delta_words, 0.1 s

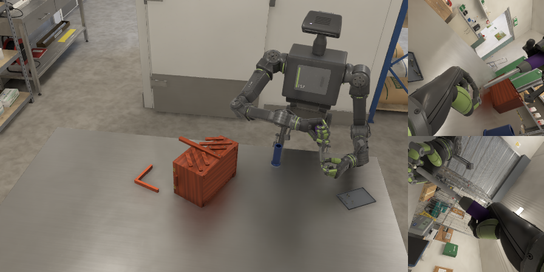R 529 1031 1347, 39 9 -92, 92 -13 38, 0, tips 35 64 103, 19 37 69, 6 36 69, -9 32 64, -21 38 54. L 544 1216 1414, -98 1 19, 19 -9 98, 0, tips 18 -41 106, 19 -53 107, 6 -45 63, -10 -43 56, -22 -41 51. Base. Camera 2090, 1 60 80, 100 -1 0

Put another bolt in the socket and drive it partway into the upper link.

R right 0 tipaway 0t499503498i501508489m500508491r499510488l500500500 L up 1 tipaway 0t502489493i502510493m500500501r500500500l500500501 B500500500
